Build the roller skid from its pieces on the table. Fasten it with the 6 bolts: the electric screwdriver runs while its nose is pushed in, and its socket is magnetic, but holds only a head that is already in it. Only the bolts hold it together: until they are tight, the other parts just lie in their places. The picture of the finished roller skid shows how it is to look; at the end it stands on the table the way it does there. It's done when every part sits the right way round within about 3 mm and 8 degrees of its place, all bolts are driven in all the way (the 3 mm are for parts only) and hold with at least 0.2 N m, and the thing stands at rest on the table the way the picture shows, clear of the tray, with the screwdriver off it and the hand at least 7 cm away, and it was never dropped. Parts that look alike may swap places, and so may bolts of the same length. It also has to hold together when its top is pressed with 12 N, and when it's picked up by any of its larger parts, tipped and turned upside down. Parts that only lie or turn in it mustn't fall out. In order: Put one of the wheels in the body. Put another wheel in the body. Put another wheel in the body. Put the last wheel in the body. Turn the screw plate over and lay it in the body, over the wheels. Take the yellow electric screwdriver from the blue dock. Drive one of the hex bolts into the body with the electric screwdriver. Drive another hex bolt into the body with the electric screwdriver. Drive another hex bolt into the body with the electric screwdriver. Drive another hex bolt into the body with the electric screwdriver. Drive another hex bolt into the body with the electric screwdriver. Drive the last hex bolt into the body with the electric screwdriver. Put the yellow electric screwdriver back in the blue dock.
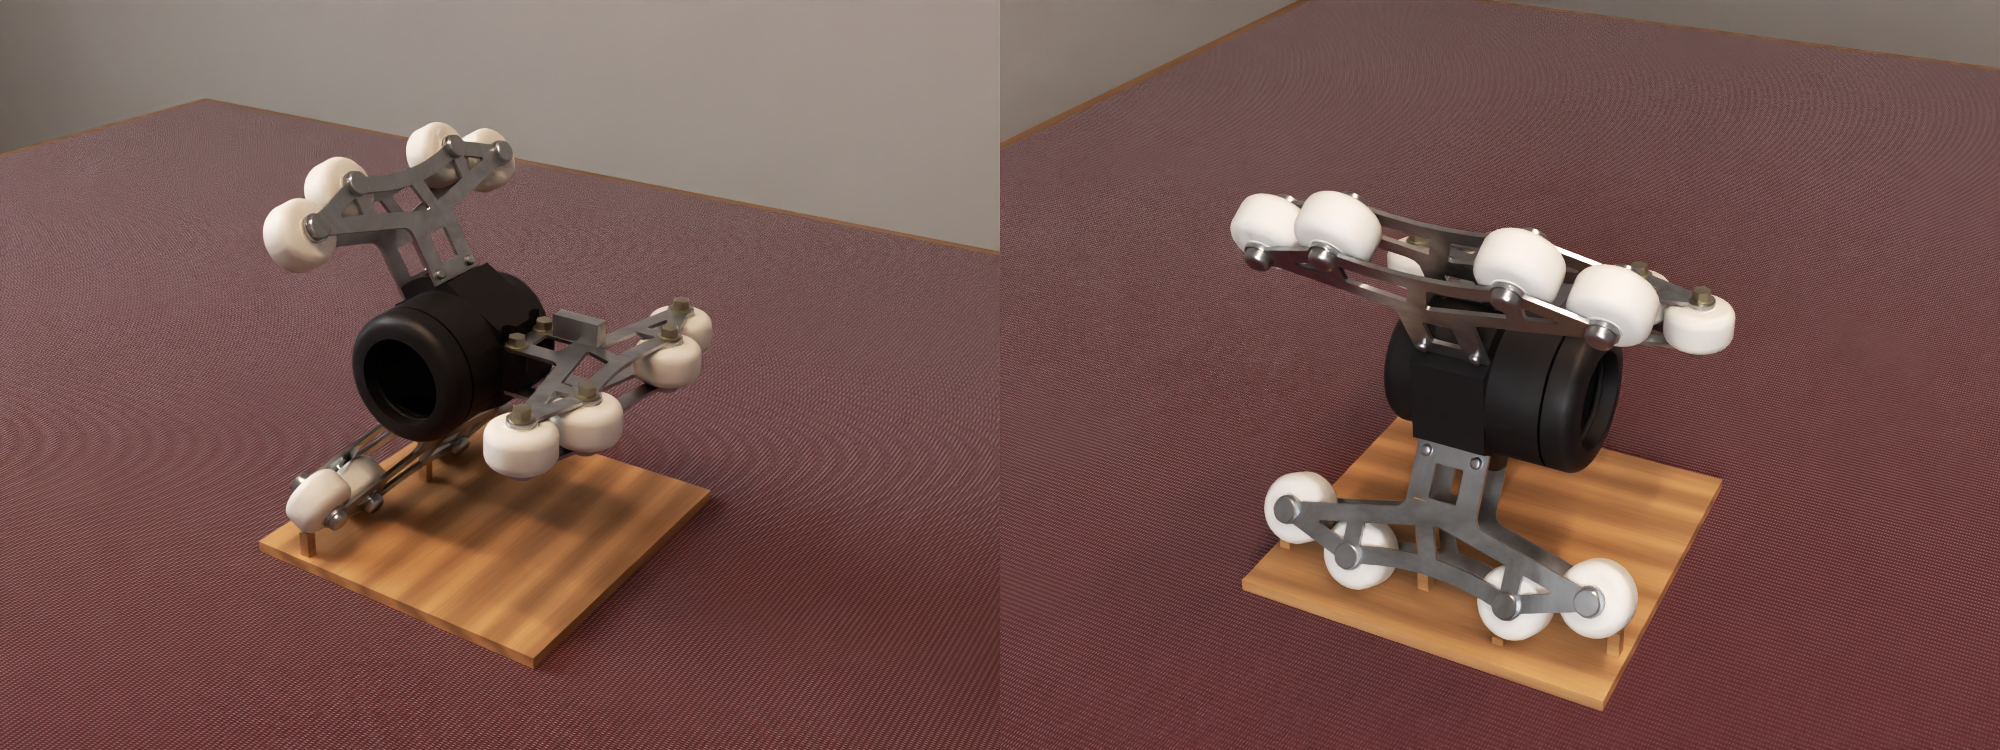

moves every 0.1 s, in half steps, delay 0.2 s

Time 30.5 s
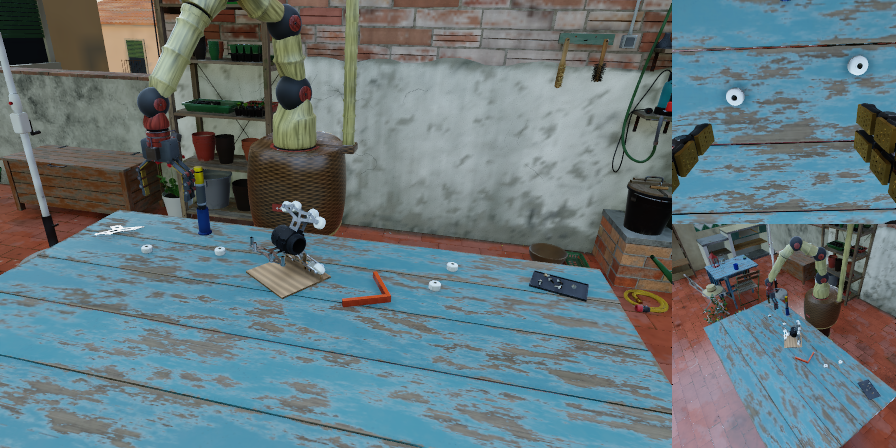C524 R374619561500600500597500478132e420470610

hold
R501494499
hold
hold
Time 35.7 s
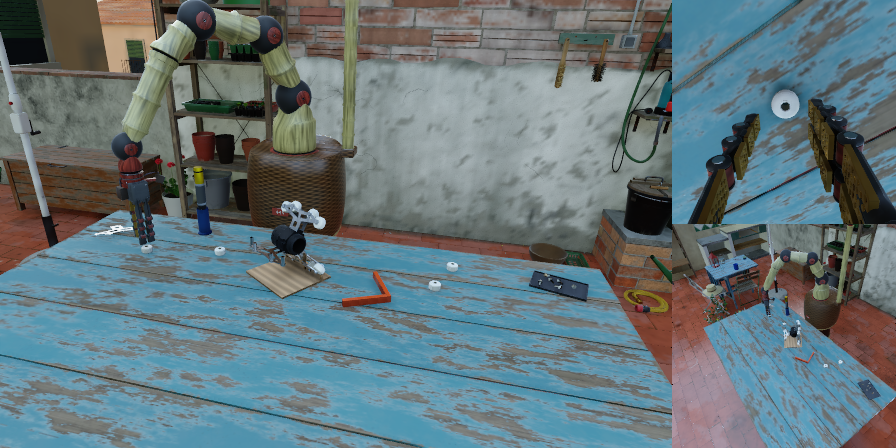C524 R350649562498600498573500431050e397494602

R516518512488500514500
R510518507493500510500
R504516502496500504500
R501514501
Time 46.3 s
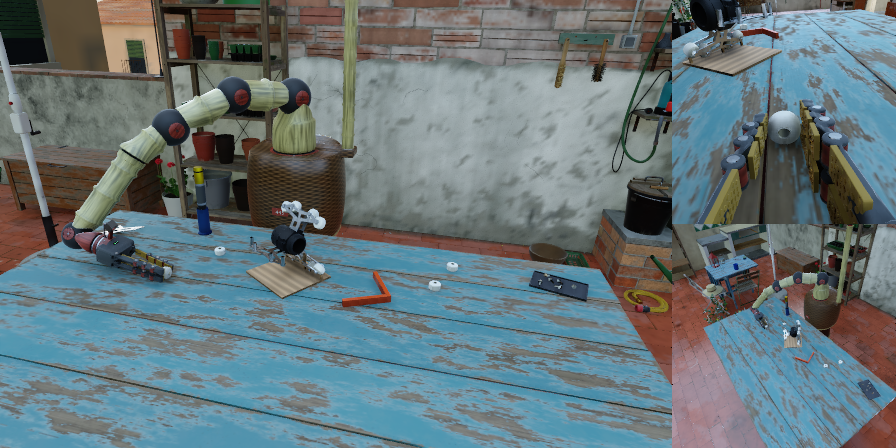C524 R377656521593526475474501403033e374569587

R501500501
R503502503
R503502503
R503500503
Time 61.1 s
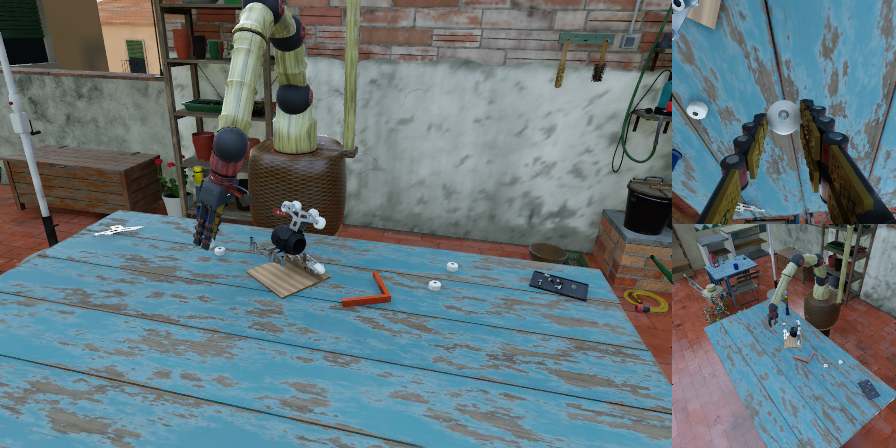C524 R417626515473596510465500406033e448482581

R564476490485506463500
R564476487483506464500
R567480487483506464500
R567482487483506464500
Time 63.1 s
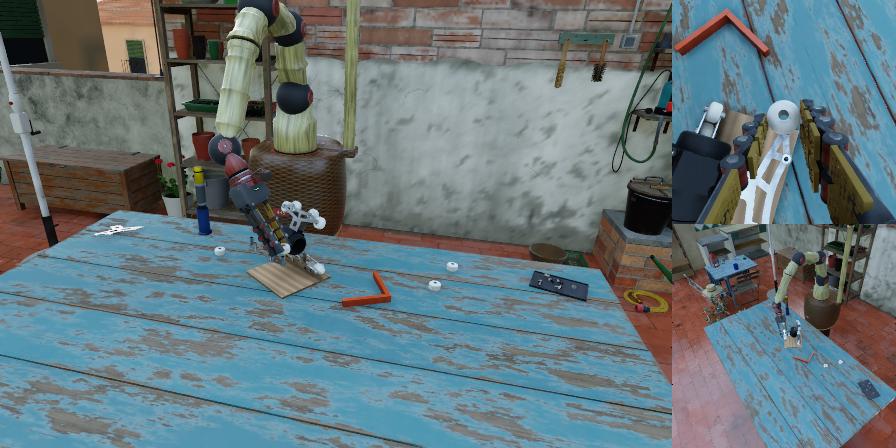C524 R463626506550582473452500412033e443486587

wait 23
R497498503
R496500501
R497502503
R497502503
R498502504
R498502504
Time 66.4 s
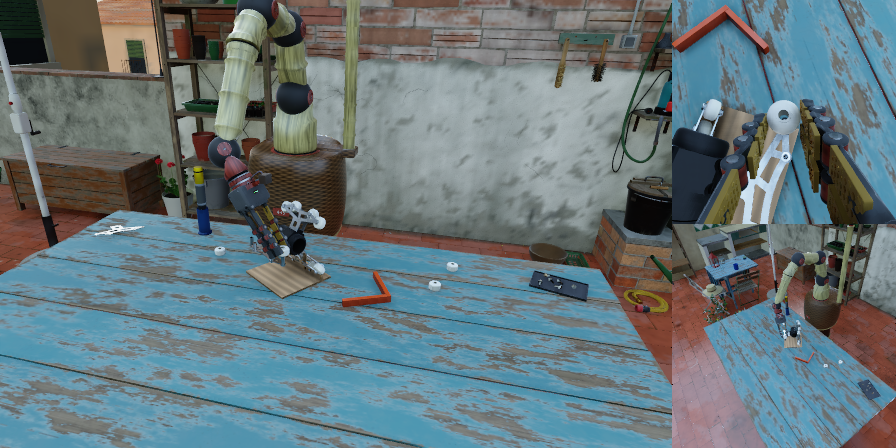C524 R462629506550582473452500412033e443487586

R500504503
R499506501
R499510501
R497512503
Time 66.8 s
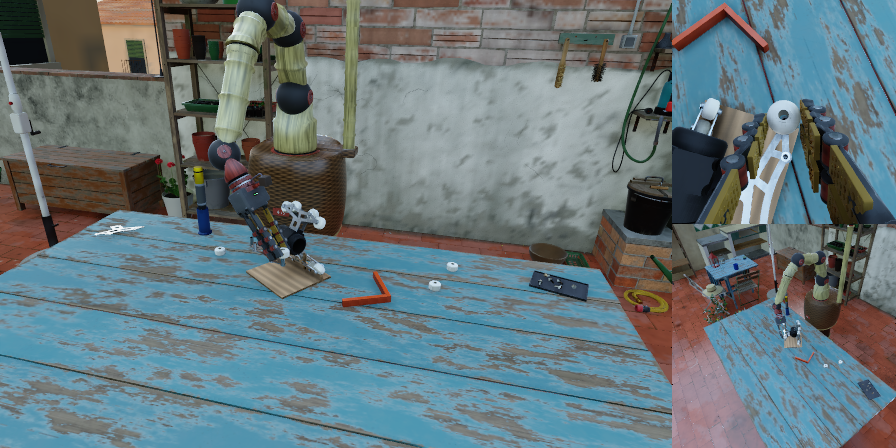C524 R462630506550582473452500412033e442488586

R497516503
R498510504
R498508504
R500510503
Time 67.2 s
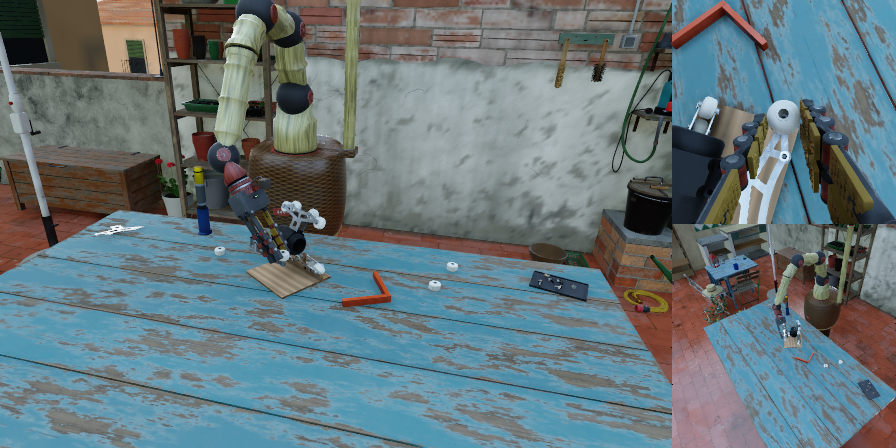C524 R462632506551582473453500412033e442490584

R500510503
R500508503
R500504503
hold
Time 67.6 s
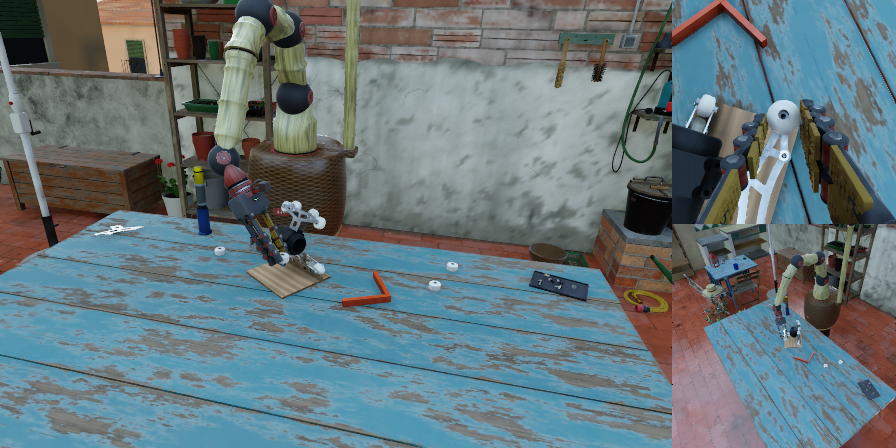C524 R462634506550582473452500412033e442491584

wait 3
R500498503500500500514
R500498503500500500509
hold
R501498504
hold
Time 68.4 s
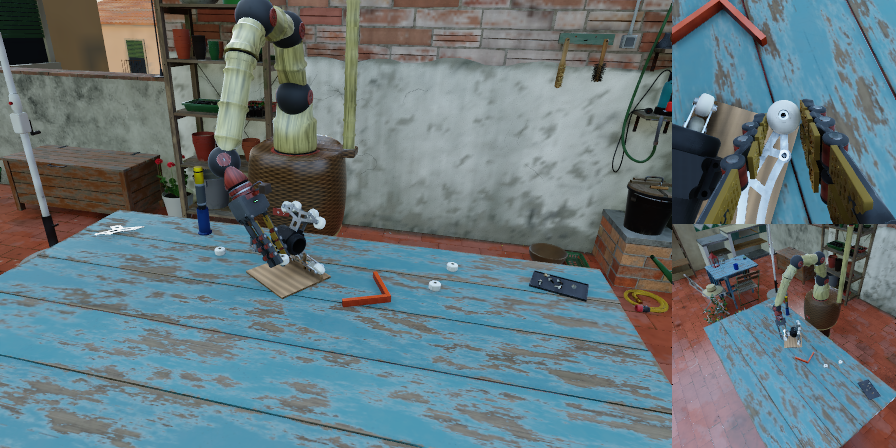C524 R462634506550582473452500412033e442491584

hold
hold
R499496501
hold
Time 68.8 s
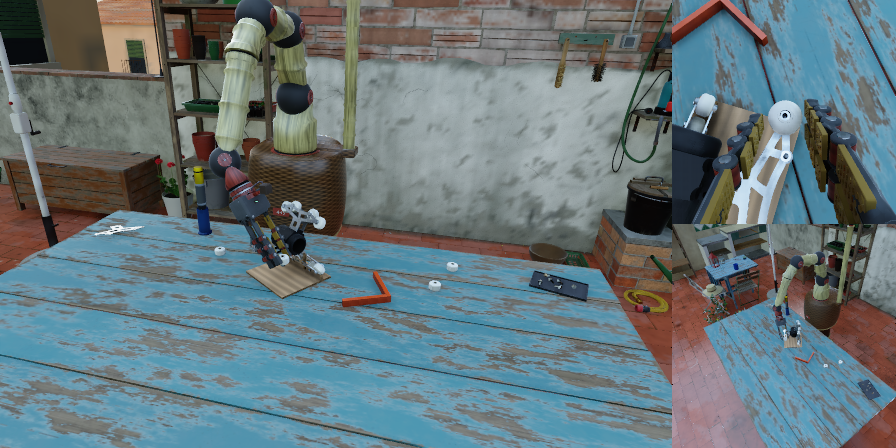C524 R462635506550582473452500412042e442491584

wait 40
R500488503
R500478503
R498464504
R495454507501500501508
R478446523504500507500
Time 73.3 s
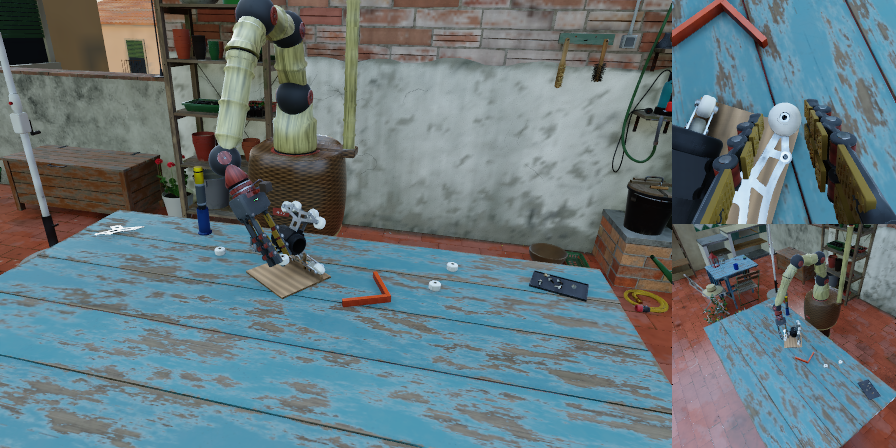C524 R462632506550582473452500412042e442489585

R457448545508500514500
R441462563511500517500
R432480571511500517500
R428498572512500519500
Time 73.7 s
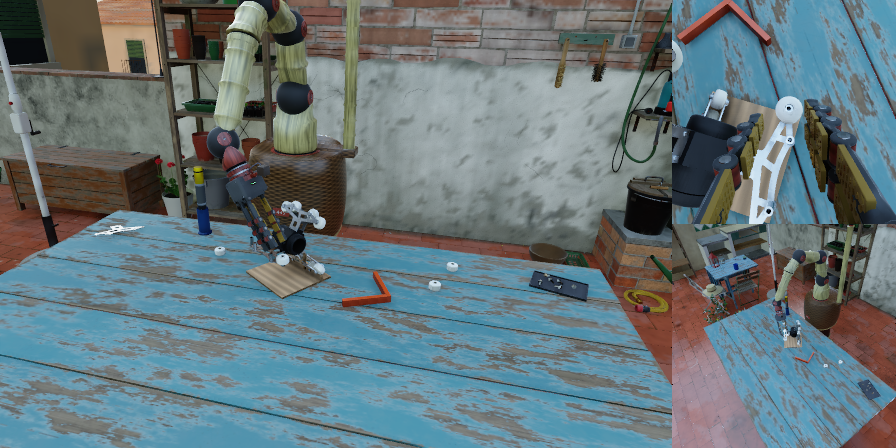C524 R456622512543587475452499412046e443478594

R428508572513500520500
R429516573513500520500
R429516576513500520500
R427520578513500520500
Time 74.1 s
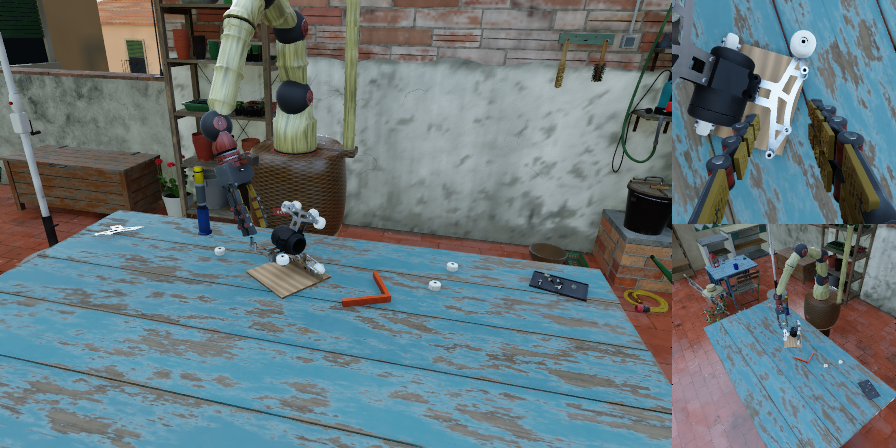C524 R441622527531593482451499413050e440472600

R428524575513500520500
R429530571513500520500
R432536568512500522500
R434544567512500519500
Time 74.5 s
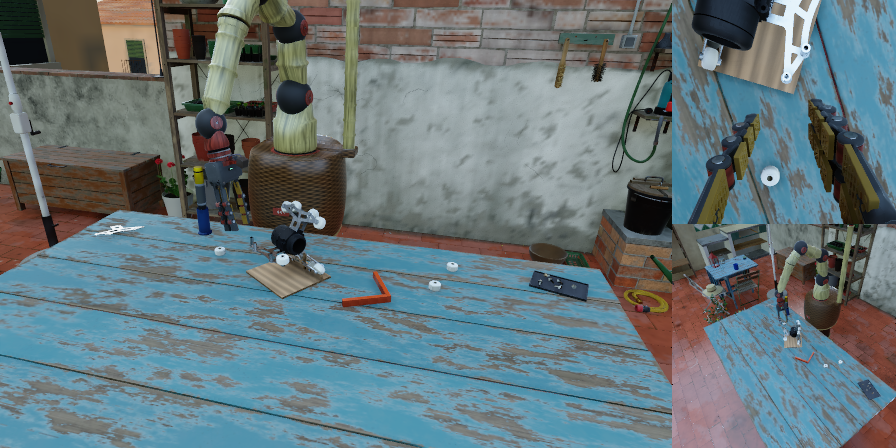C524 R425627543517598490451500413050e436471603

R439550564511500517500
R451554550509500516500
R466556537508500514500
R484546521
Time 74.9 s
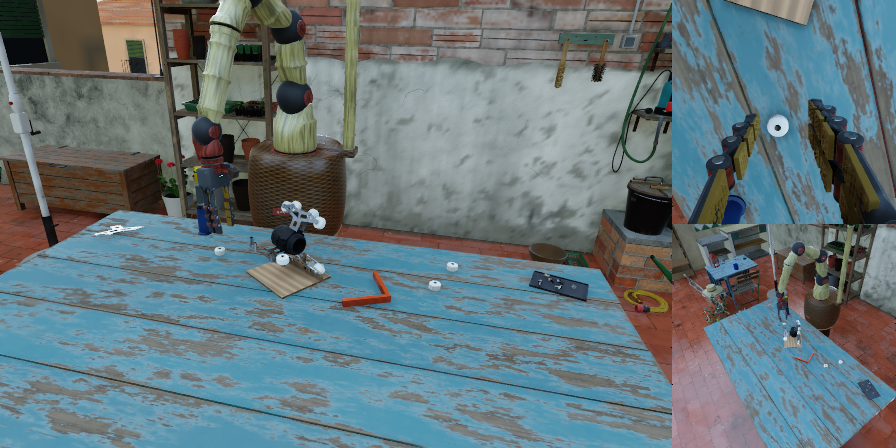C524 R411637556505600497451500413050e430475600

R495530510503500506500
R501516504
R503510503
R501506504
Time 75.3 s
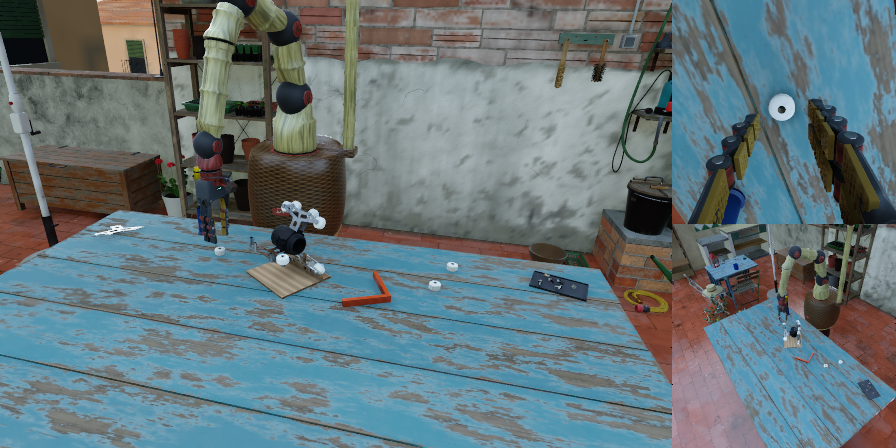C524 R407646560499600501451500413050e427480595

R501502504
hold
R501498501
hold
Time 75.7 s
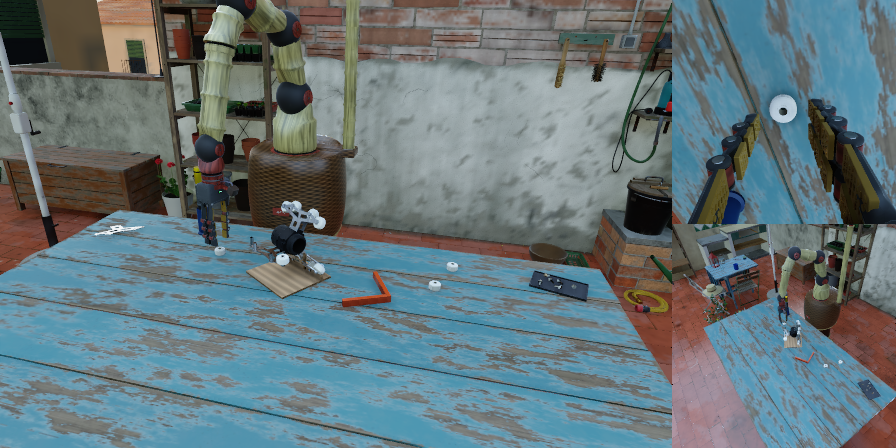C524 R408648560499600501451500413050e427481595

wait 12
R501498501
R501504501
R500512503
R500518503
R501520501
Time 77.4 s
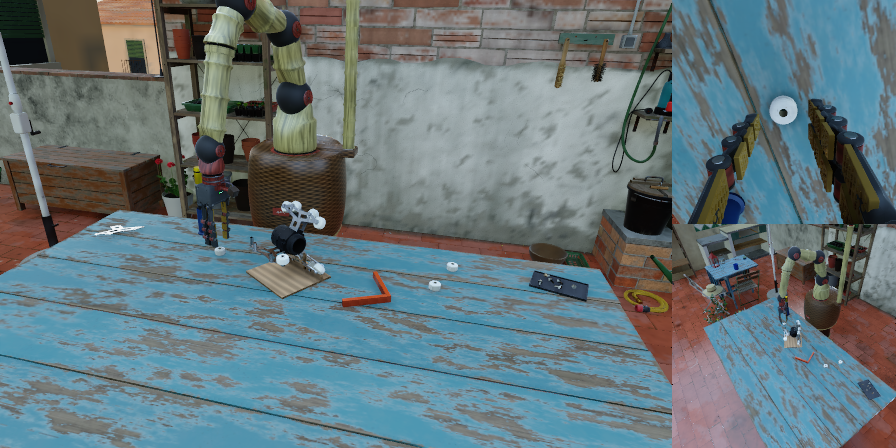C524 R408650560499600501451500413050e426482594

R501520501
R501518501500500500500
R500514503
R500512503
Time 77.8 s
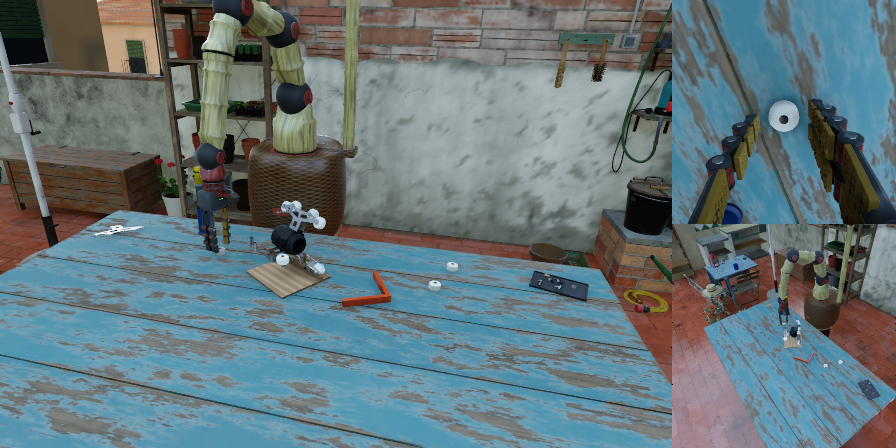C524 R408655560499600501451500413050e425486591

R501514504
R501514504
R501510501
R500506500
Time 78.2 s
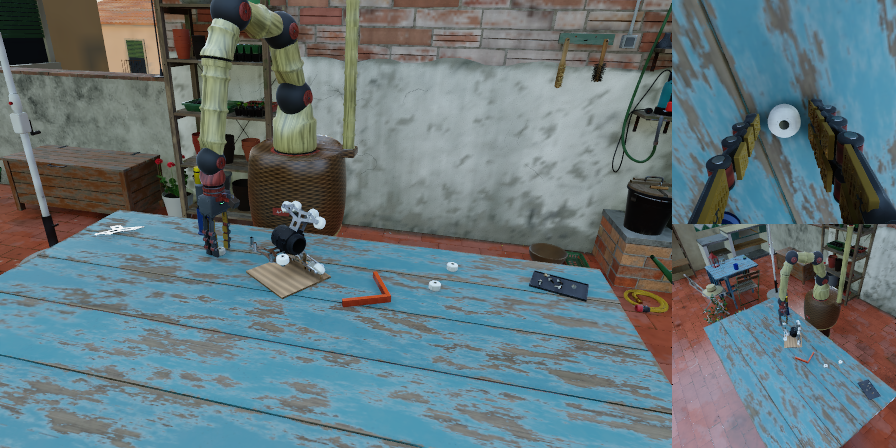C524 R408658560499600501451501413050e424489589

hold
hold
R500496500500500500478
hold
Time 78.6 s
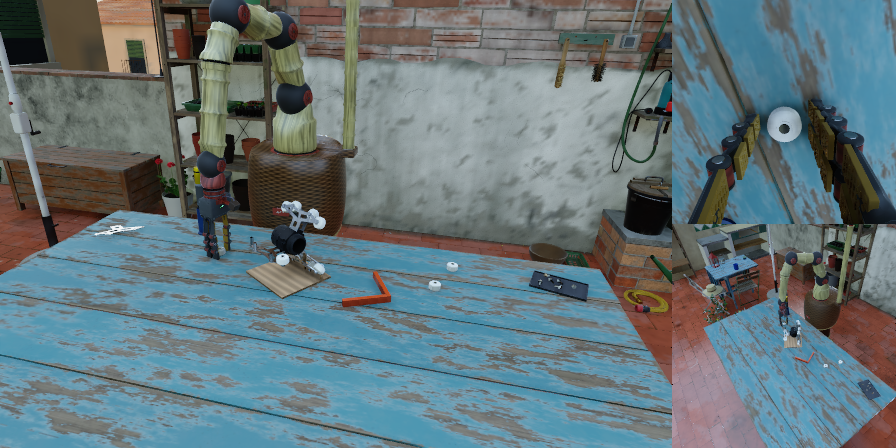C524 R408659560499600501451500413050e423490589

hold
hold
hold
hold
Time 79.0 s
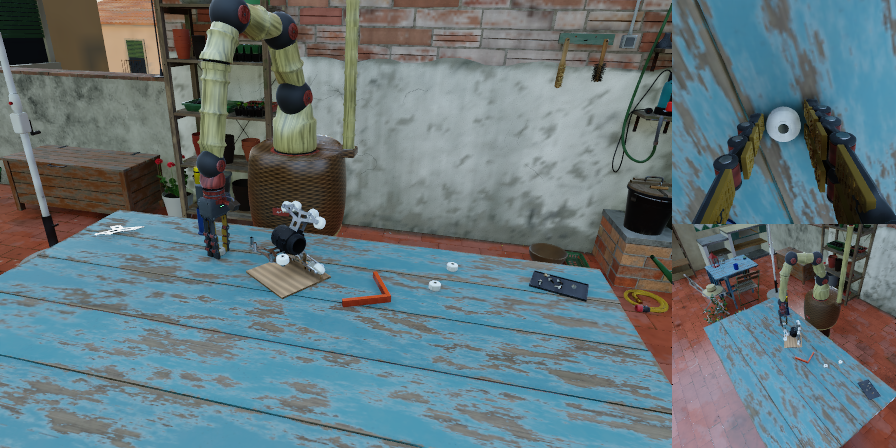C524 R408659560499600501451501413033e423490589

hold
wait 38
R500494503
R500488503
R501476501
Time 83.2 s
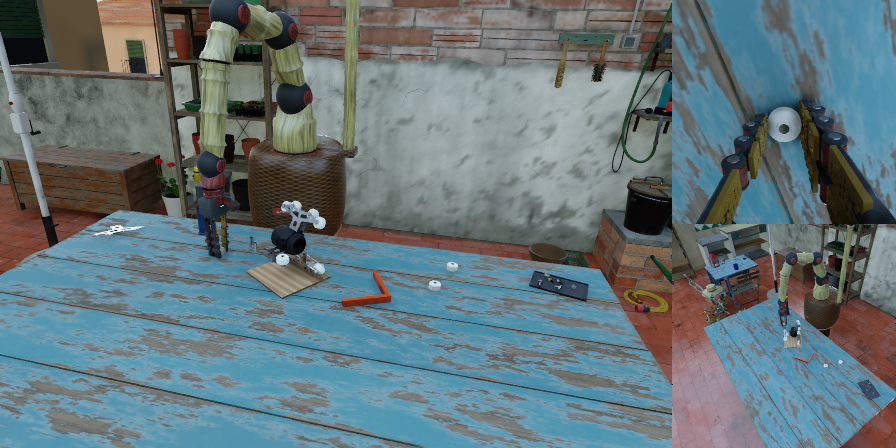C524 R408659560499600501451501413032e423490589

R503458500
R509440495
R519422485
R529412473
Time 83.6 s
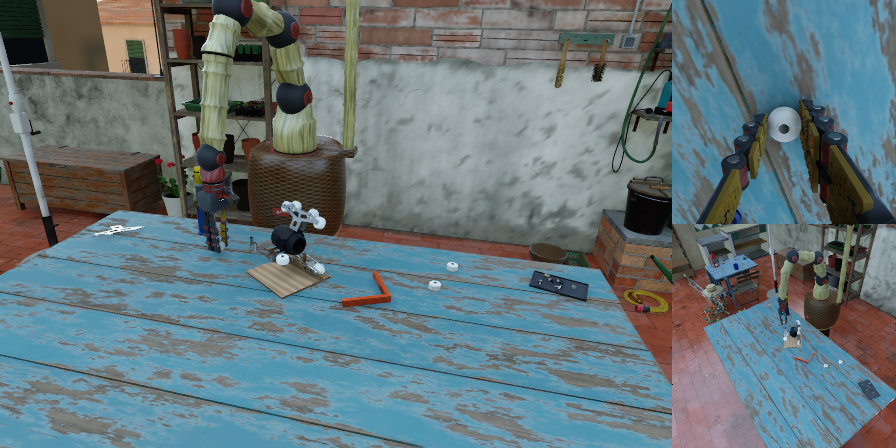C524 R409651560499600501451500413032e426483593

R538416462
R543424455
R547430448
R552436444
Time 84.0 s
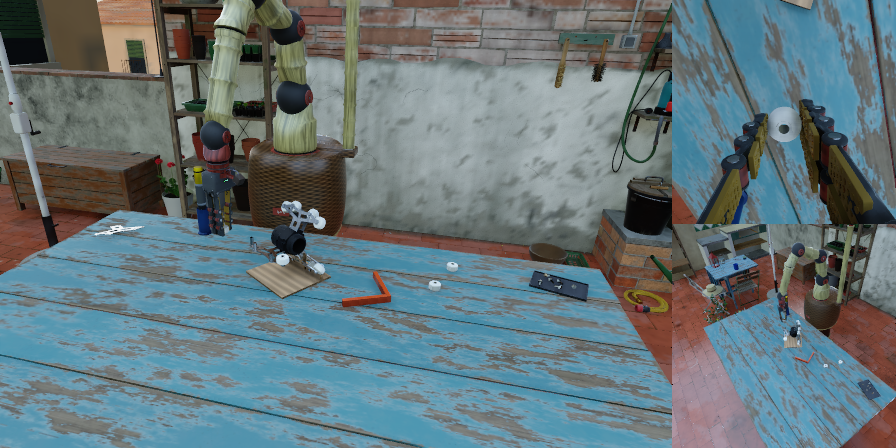C524 R416634552498600501451500413032e437472599

R558442442
R561448439
R559452437
R558458436
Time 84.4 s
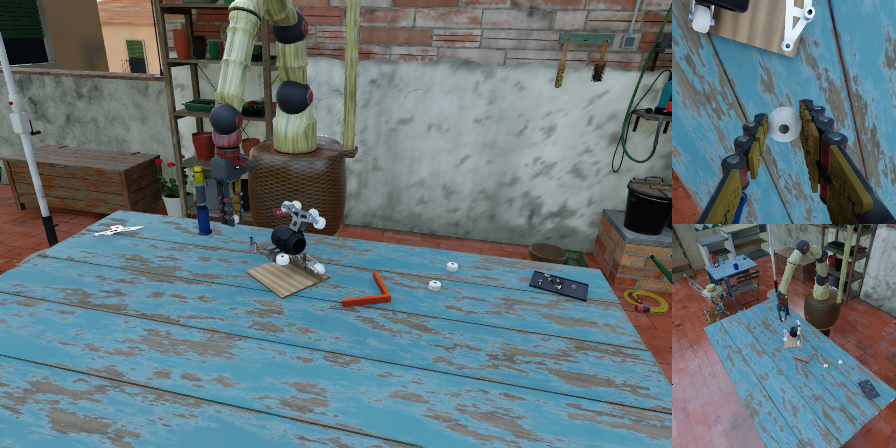C524 R428621539498600501451500413032e446467600

R559464435
R561472433
R564480430
R564494430
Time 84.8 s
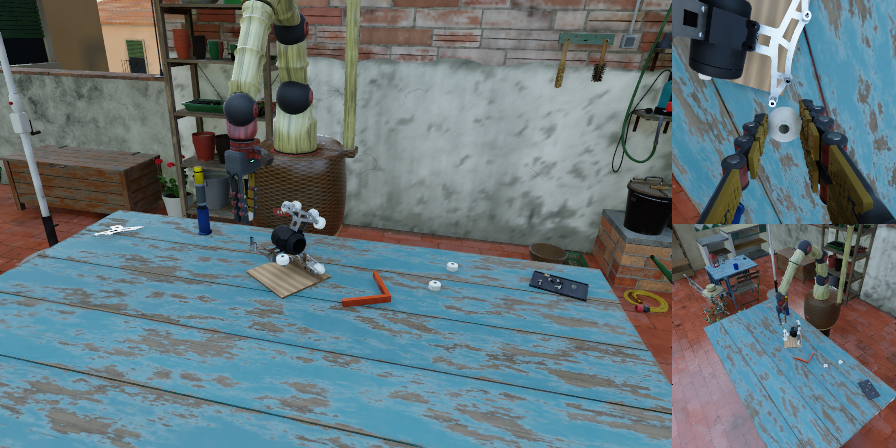C524 R441614524498600502451500413032e452467596

R559518437
R547540451
R528550471
R512546489
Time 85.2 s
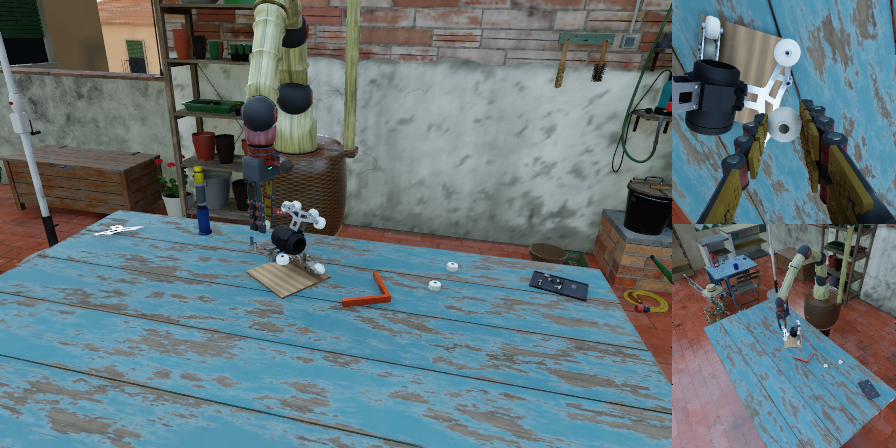C524 R454618510498600502451501413032e458473586

R501530501
R498518507
R498510504
R499508501
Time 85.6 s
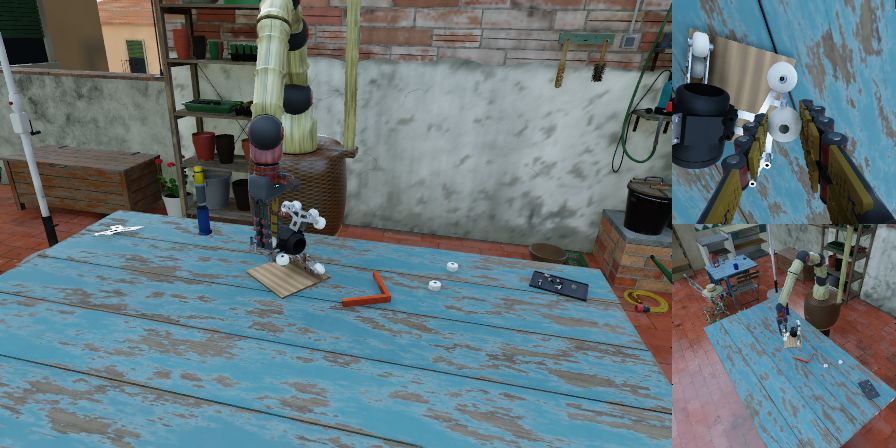C524 R456625509498600501451500413032e458478581

hold
R499502501
hold
hold
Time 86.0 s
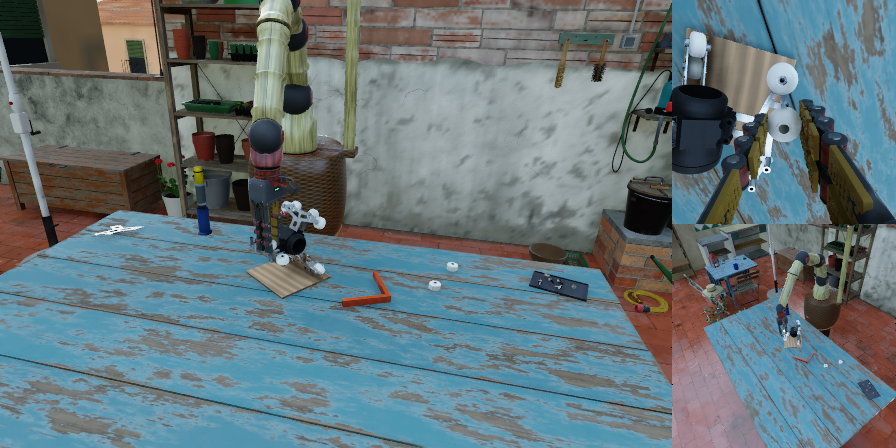C524 R456627509498600501451500413032e458479580

hold
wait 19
R500498503
R500502503
R500504503
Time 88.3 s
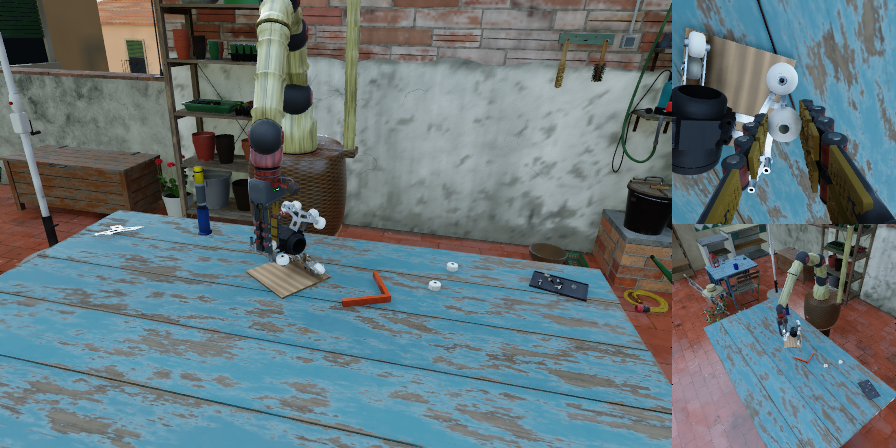C524 R456627509498600501451500413032e458479580

R501504501
hold
R500500503
R499500501
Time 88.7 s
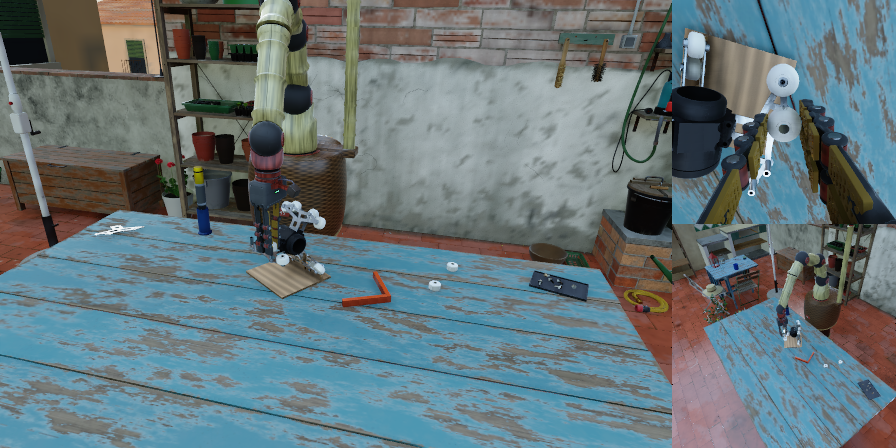C524 R457629509498600501451500413032e459480579

R499502501
R499504501
R498506504
R498508504
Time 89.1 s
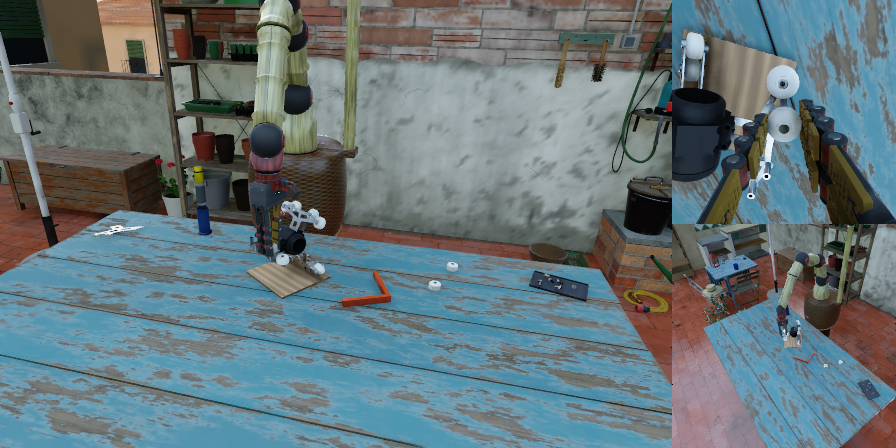C524 R457630509498600501451500413032e459481579

R498508504
R498506504
R498506504
R498508504
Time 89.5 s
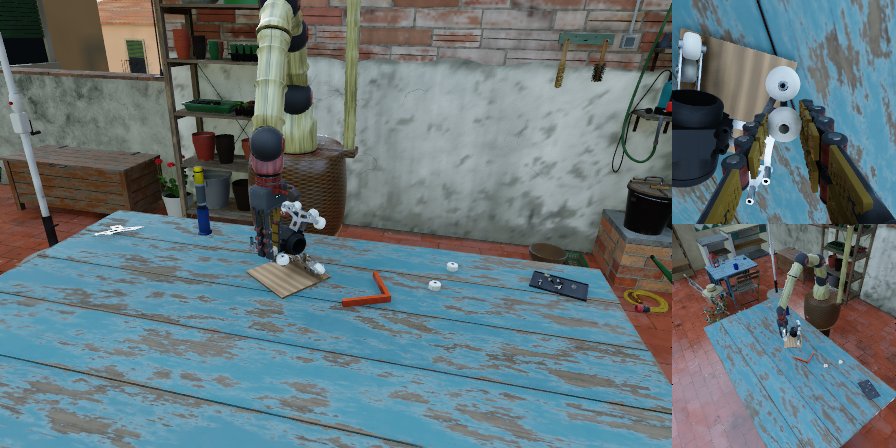C524 R457632509498600501451500413032e459482578

R500508503
R500508503
R500506503
R498508504
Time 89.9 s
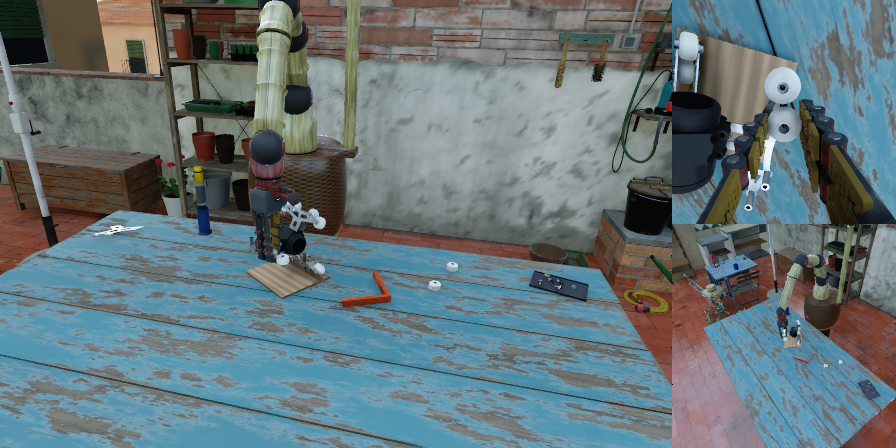C524 R457634509498600501451500413032e459483577

R498506504
R498508504
hold
hold
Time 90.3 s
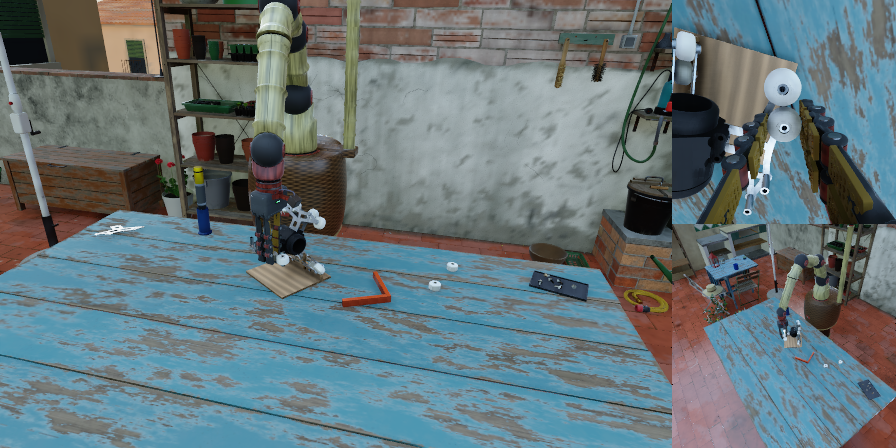C524 R457635509498600501451500413032e459484576

hold
hold
hold
hold
R500502503
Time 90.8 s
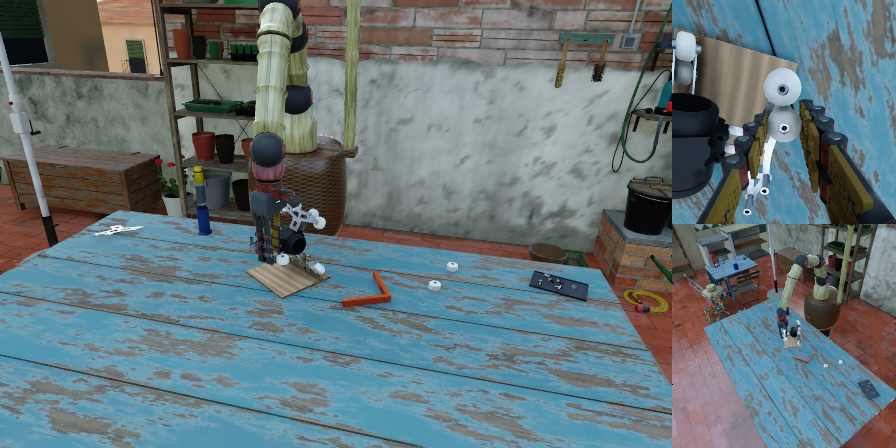C524 R457635509498600501451500413032e459484576

R500500503500500500515
R500500503500500500510
hold
hold
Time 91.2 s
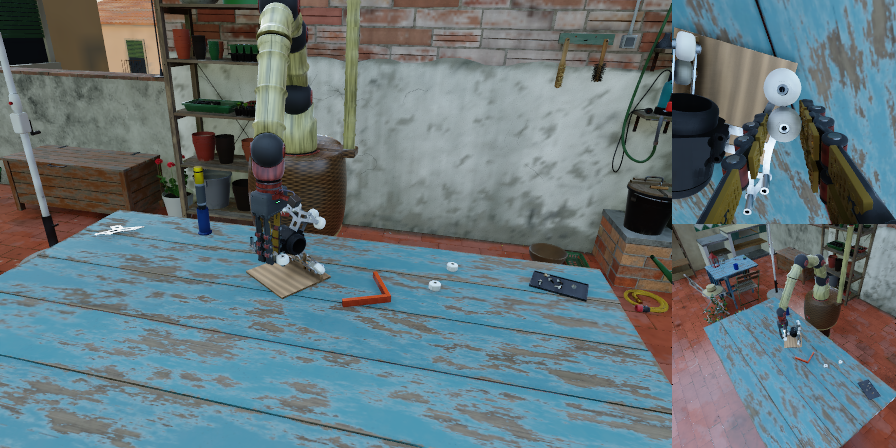C524 R457635509498600501451500413032e459484576

hold
R498496504499500499500
hold
hold
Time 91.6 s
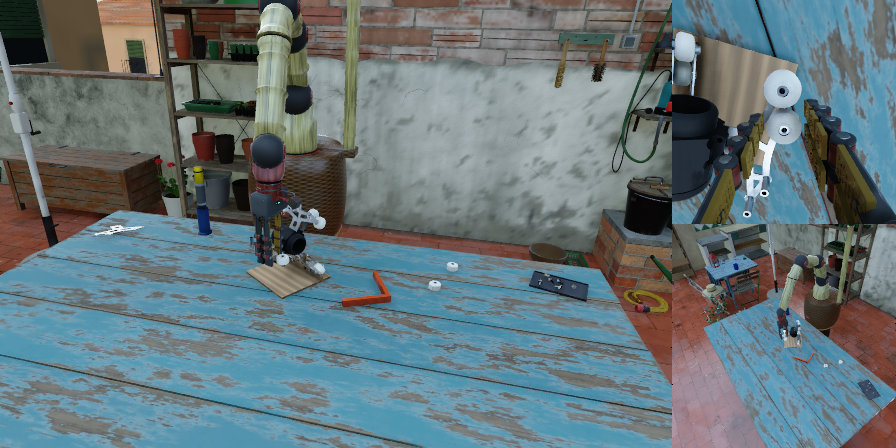C524 R457636509498600501451500413042e459484576

R499496501
hold
hold
hold
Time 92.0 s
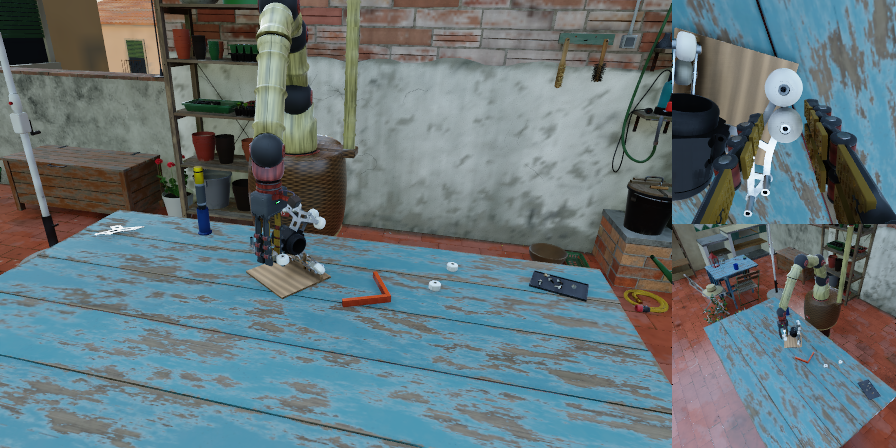C524 R457636509499600501451500413042e458484576

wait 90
R500488503
R498478504
R497464503
R499450501500500500508
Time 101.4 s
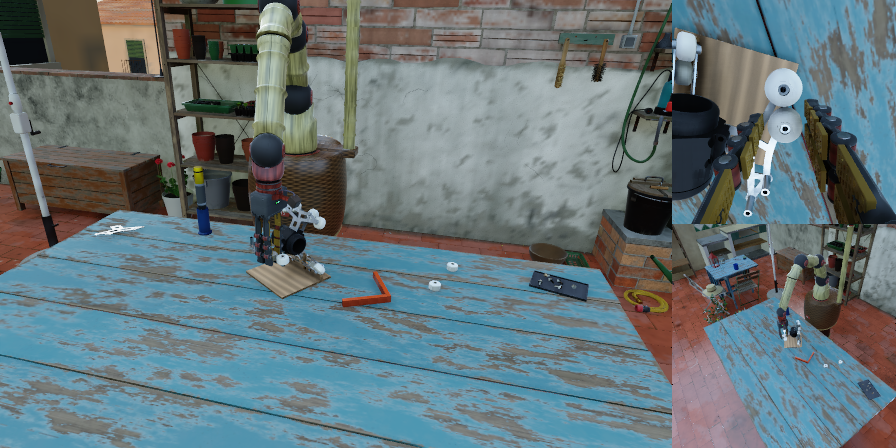C524 R457634509499600501451500413042e459482577

R504430502
R510414502
R521406502500498500500
R532406503
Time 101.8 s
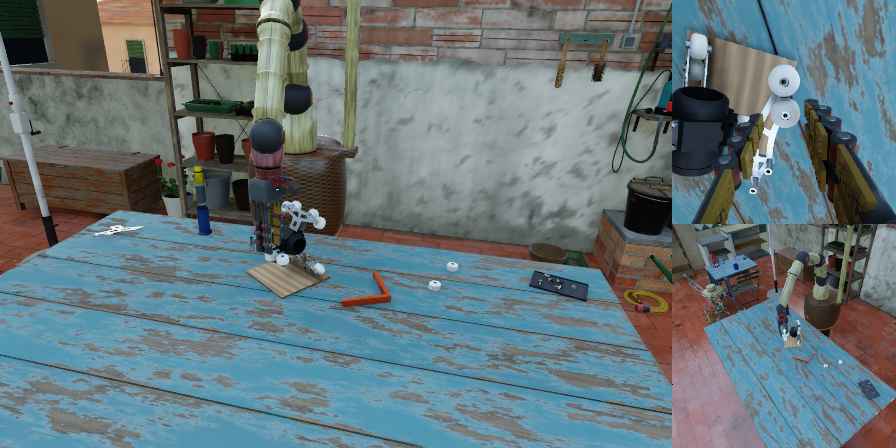C524 R457622509499600500450500413043e459475584

R549414503501498499500
R565426506501498499500
R580444505501496499500
R589462505
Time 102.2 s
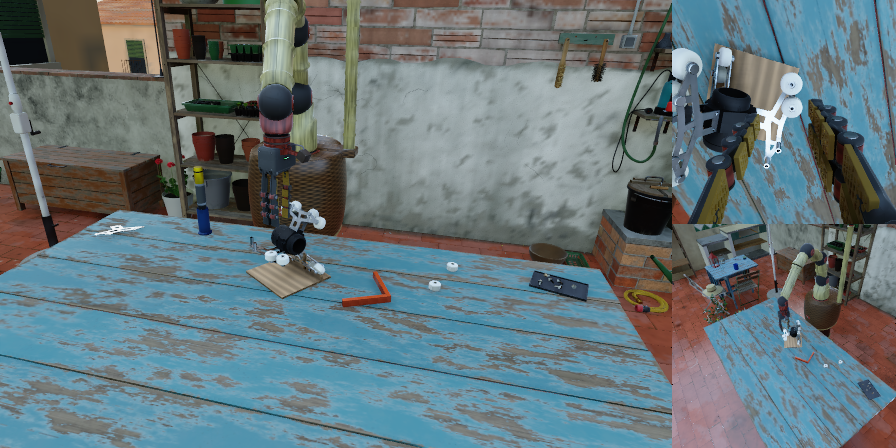C524 R466604509499600500452499412050e464466594

R593482507501498499500
R593494507500496500500
R593504507500496500500
R593510504
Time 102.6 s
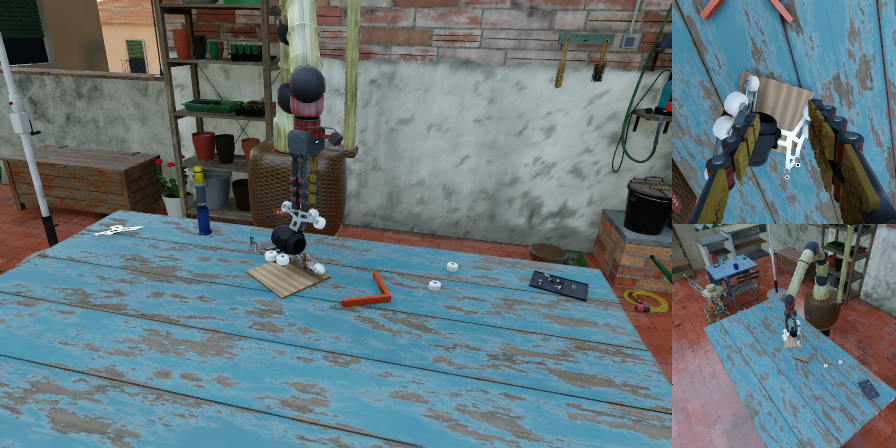C524 R486597510498600500453500411050e472465595

R592518505500496497500
R589524505
R587528506500496497500
R590534507
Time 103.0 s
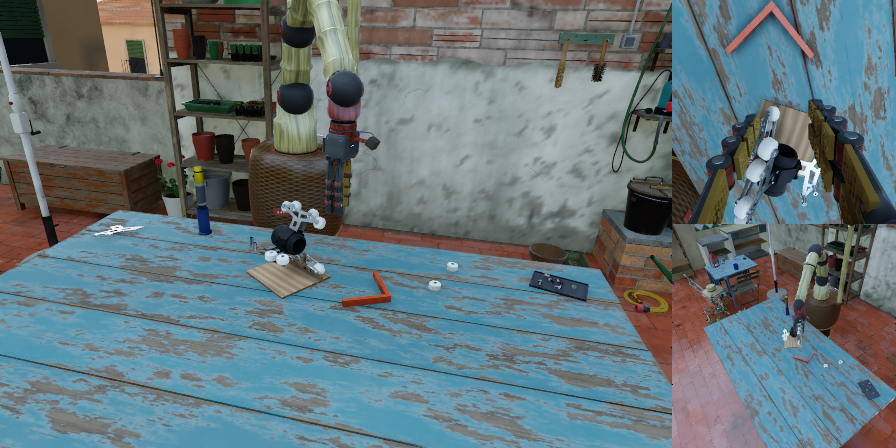C524 R507601511498600500456499410050e482469592

R590538507499496499500
R589540508
R586544508499496499500
R583548508
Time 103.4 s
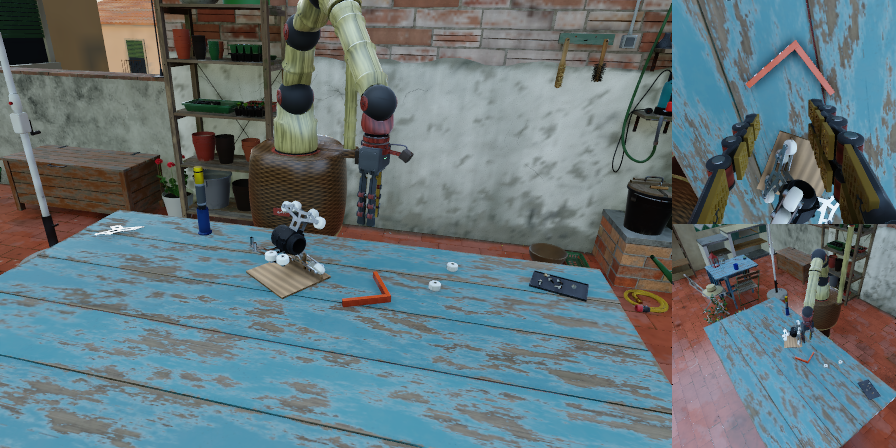C524 R527609512498600500459499409050e493476588

R580552508500498497500
R580552508500498497500
R578554507499496499500
R575556507
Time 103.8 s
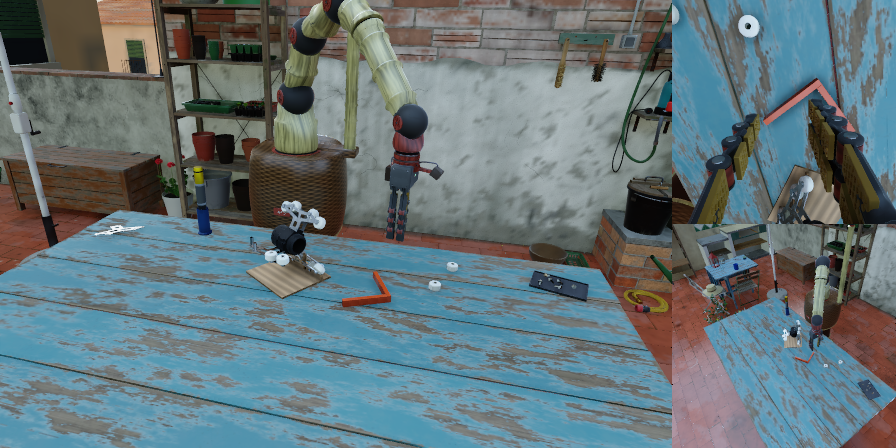C524 R545620513498600501460500408050e504485584

R571558506499498499500
R569560504
R555558504500498497500
R539556504
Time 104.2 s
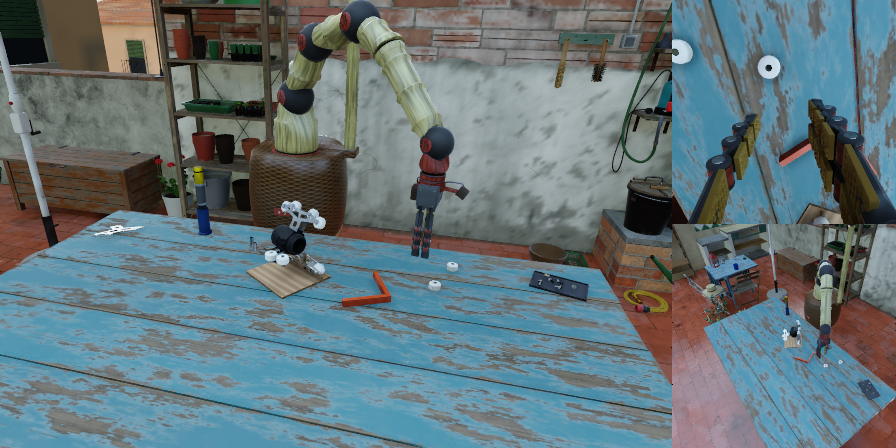C524 R562634514497600500462499407050e516498580

R518542502497498497500
R506528503
R500514503
R497508503
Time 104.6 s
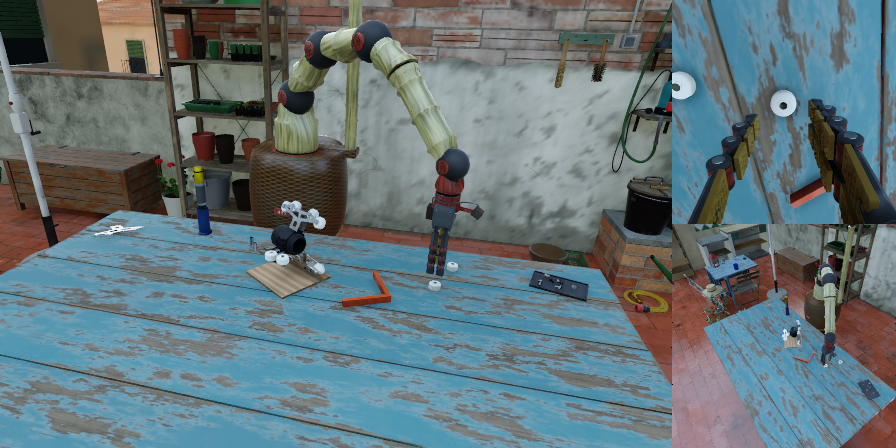C524 R570645514498600500464499407050e520506578

R497504500
R497502503
hold
hold
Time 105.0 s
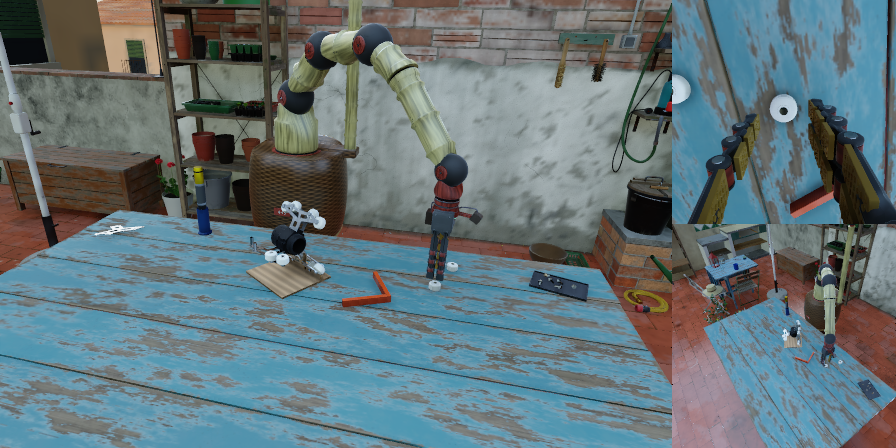C524 R570648514498600500464499407050e520507578

R499496501
hold
hold
hold
